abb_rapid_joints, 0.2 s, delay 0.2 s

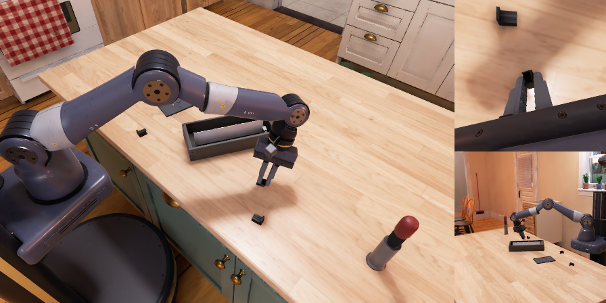R joints 52 71 35 -14 92 110, 378 -496 48, -37 7 -93, -30 94 19, 13. Torso joints 430. Base. Camera -132 -682 748, 58 35 -74, 53 -85 0
MoveAbsJ [52.0,70.8,34.6,-14.1,91.8,110.4], vmax, fine, tool0;
g_MoveTo 13.4;
Set_torso [430.0];
Set_base [0.0,0.0,0.0];

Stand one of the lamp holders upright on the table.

MoveAbsJ [44.2,74.3,37.2,-34.4,94.0,126.1], vmax, fine, tool0;
g_MoveTo 9.8;
Set_base [0.1,0.1,0.0];
